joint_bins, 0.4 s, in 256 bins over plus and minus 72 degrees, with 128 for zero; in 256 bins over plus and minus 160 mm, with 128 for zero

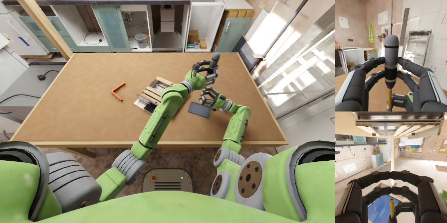R joints 31 -3 39 56 131 -111 -142, 569 -202 918, 50 86 8, -87 50 0, 0, tips 18 -7 128, 18 5 128, -18 7 129, -18 -7 128. L joints -35 -21 71 70 36 -34 76, 556 -203 1106, 67 -74 5, -74 -67 1, 21, tips 19 19 145, 18 -18 145, -18 -19 146, -18 19 146. Torso joints 624. Base. Head 0 58. Camera 102 -2 1457, 53 0 -85, 0 -100 0

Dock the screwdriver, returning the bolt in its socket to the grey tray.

128 128 128 128 128 128 128 0 128 128 128 128 128 128 128 128 128 128 128 128 128 129 131 127 127 125 131 14 128 128 128 128 128 128 128 128 128 128 128 128 128 128 128 128 128 128
